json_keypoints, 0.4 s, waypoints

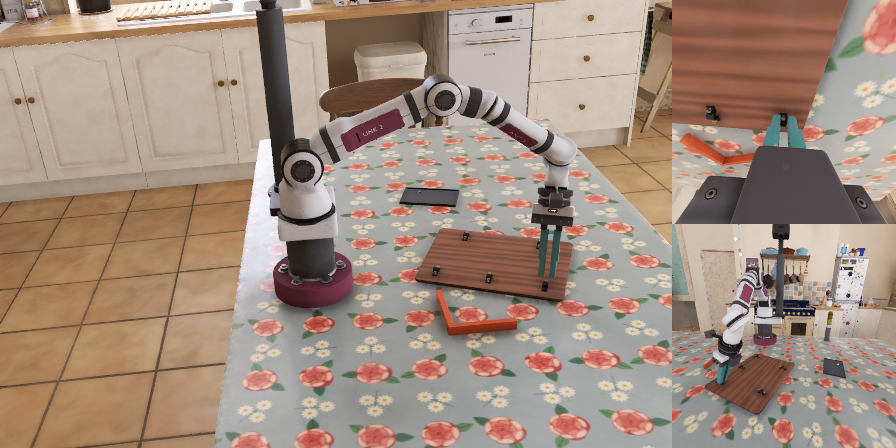R 485 -70 36, -14 -35 -92, 92 -39 0, 10. Camera 45 -1306 819, 1 89 -46, 100 -4 -7
{"arm": {"points": [502.5, -27.5, 147.3, 471.4, -63.9, 36.3, 499.1, -75.6, 36.4]}}

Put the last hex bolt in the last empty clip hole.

{"arm": {"points": [490.4, 87.5, 169.4, 477.4, 51.2, 54.8, 507.4, 52.5, 54.9]}}
